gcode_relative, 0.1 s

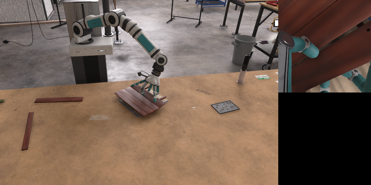R 566 408 34, 25 -43 -87, -44 75 -50, 41, tips 0 -29 133, 112 -36 129, 17 23 132, -17 23 132, -113 -37 129. Base. Camera 1744 202 864, -82 11 -56, 14 99 0

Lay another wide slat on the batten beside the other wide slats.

G91 G1 X1.1 Y-1.8 Z3.9 A0.0 B0.0 C0.0 S42.4
M100 (thumb) 0.0 2.0 -1.9
